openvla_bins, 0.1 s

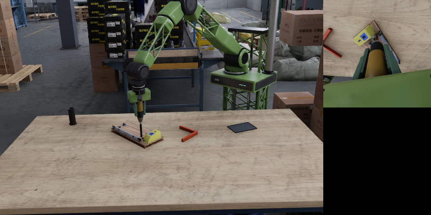R -114 41 1737, 2 92 39, -93 17 -34, 34. Base. Camera 845, -3 -93 -37

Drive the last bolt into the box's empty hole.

130 130 127 128 128 128 59 128 128 128
